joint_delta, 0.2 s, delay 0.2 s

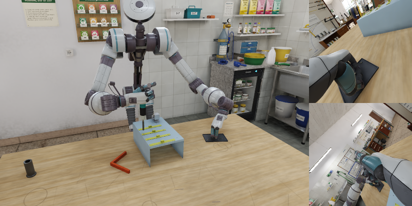R joints 46 27 -13 85 118 -76 20, 684 -114 379, -54 84 3, 84 54 1, 0, tips 86 117 98, 32 52 87, 7 52 86. L joints 35 33 -14 80 65 -66 -41, 712 316 1, -3 -10 -99, -72 69 -5, 0, tips 24 -49 133, 28 -65 135, 9 -54 85. Torso joints 531. Base. Camera 1755 -470 752, -88 30 -37, 33 94 -1

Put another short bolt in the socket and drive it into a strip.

R501502499503497500501500t498501500i501502494m500502493 L500502501506501497504500t500498499i500502499m500499497 B500500500
